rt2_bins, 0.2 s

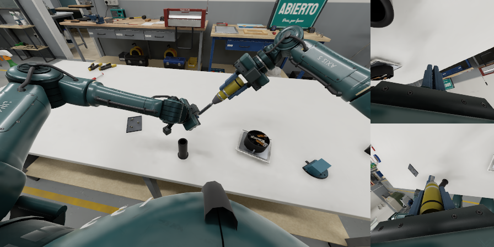R 552 -57 258, -9 63 -77, -18 -77 -61, 37. L 532 50 139, 70 -28 -66, 67 60 44, 4. Base. Camera 109 15 520, 69 13 -71, 18 -98 0

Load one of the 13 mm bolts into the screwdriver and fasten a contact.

0 128 128 127 128 101 162 255 129 128 128 128 128 128 255 128 128 128
